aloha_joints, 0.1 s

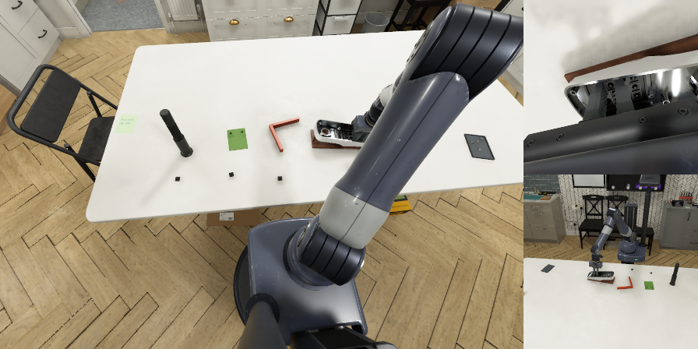R joints 36 44 89 6 40 147, 461 -272 33, 14 -2 -99, 13 99 0, 15. Torso joints 430. Base. Camera 5 146 676, 46 -4 -88, -10 -100 0
[0.624, 0.773, 1.553, 0.103, 0.702, 2.566, 0.14, 0.430, 0.000, 0.000, 0.000]

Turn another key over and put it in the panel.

[0.601, 0.805, 1.483, 0.027, 0.813, 2.645, 0.12, 0.430, 0.000, 0.000, 0.000]
